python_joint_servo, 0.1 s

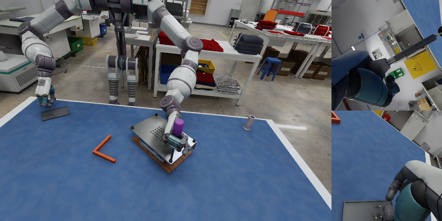R joints 27 58 -47 115 24 -58 51, 561 -277 836, 0 -1 -100, 100 8 0, 1, tips 24 43 133, 27 74 136, 8 54 93. L joints 63 47 -77 66 -48 -38 42, 927 529 1001, 65 76 -3, -76 65 -8, 0, tips 48 -74 129, 29 -47 85, 8 -47 83. Torso joints 567. Base. Camera 1327 406 1461, -80 2 -60, -5 99 10
right.servo_j([0.476, 1.006, -0.828, 2.011, 0.425, -1.009, 0.885])
right.gripper.move(0.001)
right.move_thumb(0.024, 0.043, 0.133)
right.move_index(0.027, 0.074, 0.136)
right.move_middle(0.008, 0.054, 0.093)
left.servo_j([1.096, 0.829, -1.350, 1.159, -0.836, -0.670, 0.738])
left.gripper.move(0.000)
left.move_thumb(0.048, -0.074, 0.129)
left.move_index(0.029, -0.047, 0.085)
left.move_middle(0.008, -0.047, 0.083)
torso.move(0.567)
base.move(0.000, 0.000, 0.000)

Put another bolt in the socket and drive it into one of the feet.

left.servo_j([1.096, 0.829, -1.349, 1.160, -0.832, -0.669, 0.737])
left.move_thumb(0.046, -0.078, 0.128)
left.move_index(0.031, -0.057, 0.071)
left.move_middle(0.008, -0.057, 0.071)
